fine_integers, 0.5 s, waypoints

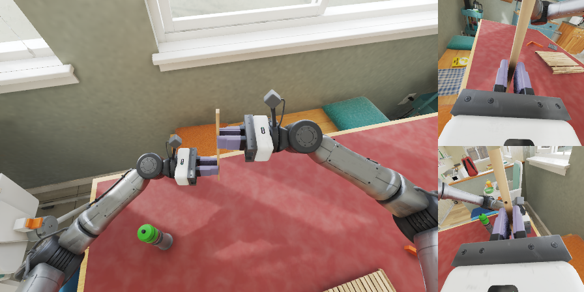R 472 -8 324, 0 100 -1, 100 0 -2, 11. L 469 12 189, 0 -100 0, -100 0 2, 15. Base. Head 0 58. Camera 229 0 674, 54 0 -84, 0 -100 0
47180,-849,32382,-12211,-11979,-11856,1059,46887,1231,18893,12194,-11887,11944,1504,0,0,0,-45,10057

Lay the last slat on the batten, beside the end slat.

47181,-848,32386,-12211,-11978,-11856,2559,46868,1239,18880,12193,-11890,11937,0,19,7,5,-67,10055
